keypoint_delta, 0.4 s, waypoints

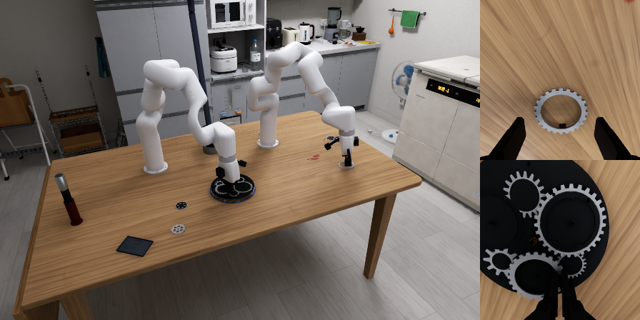R -73 843 1162, 0 100 0, 71 0 -70, 5. L 526 860 1407, 13 99 -1, 14 0 99, 89. Camera 902, -1 52 86, 100 3 0

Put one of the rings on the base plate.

R499504501503501496497501502
